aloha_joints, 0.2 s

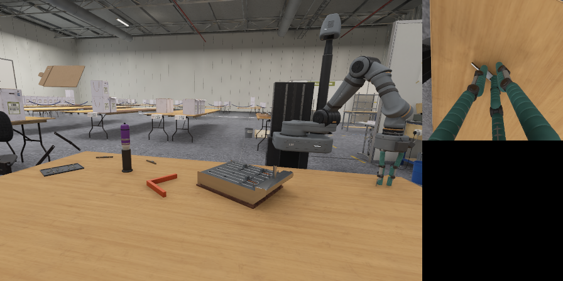R joints -76 45 27 121 -10 36 51, 373 311 776, 1 0 -100, 50 87 1, 22. Torso joints 634. Base. Camera 1293 -252 1086, -96 -19 -19, -19 98 2
[-1.321, 0.790, 0.471, 2.120, -0.174, 0.624, 0.898, 0.17, 0.634, 0.000, 0.000, 0.000]

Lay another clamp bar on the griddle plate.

[-1.319, 0.788, 0.465, 2.119, -0.176, 0.632, 0.896, 0.12, 0.634, 0.000, 0.000, 0.000]
